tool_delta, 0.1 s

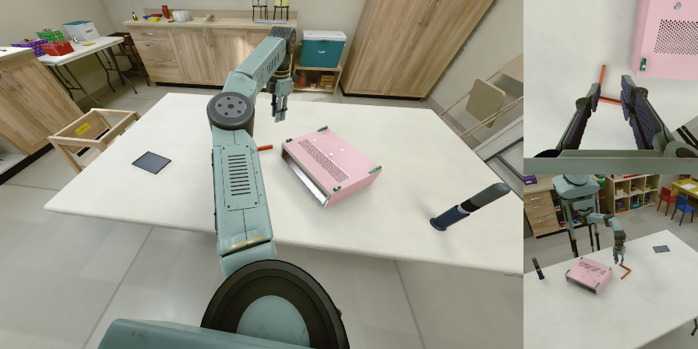R 63 379 661, 0 100 0, 50 0 -87, 32. Base. Camera 574, 0 75 66, 100 0 0

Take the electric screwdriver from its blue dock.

R508519463500500496498 B500500500
